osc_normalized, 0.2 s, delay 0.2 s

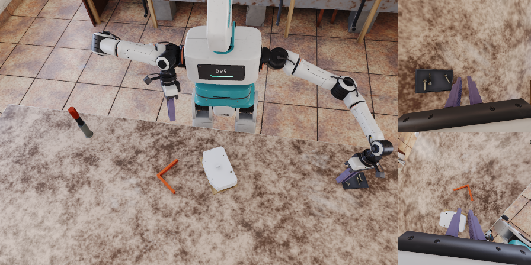R 337 -200 1089, 34 0 -94, -86 -39 -32, 21. L 455 566 827, 12 -31 -94, 36 -87 33, 18. Base. Camera 1091 85 2176, -53 -12 -84, -11 99 -7

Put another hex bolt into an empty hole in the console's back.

[0.000, 0.000, 0.000, 0.000, 0.000, 0.000, 0.67, 0.001, 0.105, -0.065, 0.062, 0.041, 0.115, 0.72, 0.000, 0.000, 0.000]
